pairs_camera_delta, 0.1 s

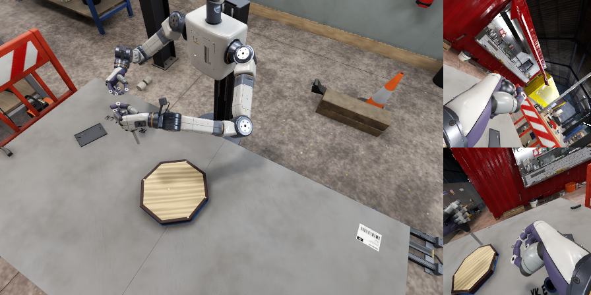R -468 -244 1054, 46 89 3, -80 43 -42, 0, tips 18 39 106, 19 51 108, 7 45 62, -11 43 56, -22 42 51. L -407 -154 852, -81 -54 24, 56 -58 58, 0, tips 36 -63 102, 20 -35 71, 5 -34 71, -9 -29 67, -21 -28 66. Base. Camera 1048, 5 -54 -84

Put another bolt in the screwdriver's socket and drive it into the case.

R: position x=-1 y=-1 z=+0 rotation rx=+0.4 ry=-0.3 rz=-0.2 thumb thumb_x=+0 thumb_y=+3 thumb_z=-1 index index_x=+1 index_y=-4 index_z=-3 middle middle_x=+0 middle_y=+0 middle_z=+0 ring ring_x=+0 ring_y=+0 ring_z=+0 little little_x=+1 little_y=-1 little_z=+1 | L: position x=+0 y=-17 z=-7 rotation rx=-0.1 ry=+0.4 rz=-0.2 thumb thumb_x=-1 thumb_y=-2 thumb_z=-1 index index_x=+2 index_y=-8 index_z=-16 middle middle_x=+0 middle_y=-11 middle_z=-16 ring ring_x=-2 ring_y=-13 ring_z=-11 little little_x=-1 little_y=-12 little_z=-21 | base forward=+0 left=+0 turn_left=+0.0
